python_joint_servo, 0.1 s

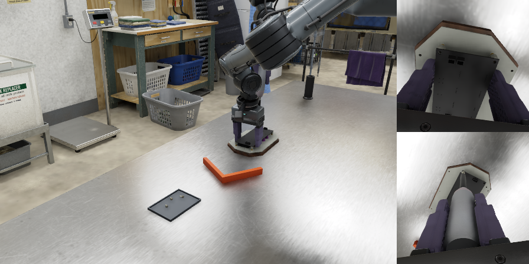R joints 93 22 -115 127 -69 -12 91, 306 -91 205, 0 0 -100, -98 -20 0, 32. L joints 54 22 -95 92 -66 -28 36, 337 41 34, -7 -12 -99, 89 -45 -1, 66. Torso joints 511. Base. Camera 349 1130 513, 13 -91 -39, -99 -14 0
right.servo_j([1.615, 0.386, -2.002, 2.209, -1.209, -0.210, 1.580])
right.gripper.move(0.032)
left.servo_j([0.936, 0.387, -1.653, 1.611, -1.146, -0.482, 0.633])
left.gripper.move(0.066)
torso.move(0.511)
base.move(0.000, 0.000, 0.000)

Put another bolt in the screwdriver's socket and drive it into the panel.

right.servo_j([1.616, 0.387, -2.001, 2.211, -1.210, -0.208, 1.581])
right.gripper.move(0.000)
left.servo_j([0.936, 0.388, -1.653, 1.613, -1.142, -0.484, 0.631])
left.gripper.move(0.056)
